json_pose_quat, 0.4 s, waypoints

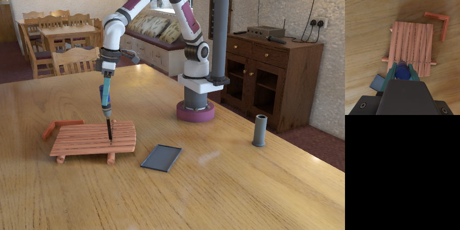R 427 100 190, 19 -8 -98, -35 -94 1, 30. Camera 664 1038 550, -43 -81 -41, -88 47 -1
{"arm": {"position": [0.427, 0.100, 0.190], "rotation": [0.023, 0.979, -0.177, 0.102], "gripper": 0.030}}

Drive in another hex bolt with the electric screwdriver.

{"arm": {"position": [0.426, 0.100, 0.181], "rotation": [0.018, 0.979, -0.177, 0.098], "gripper": 0.020}}
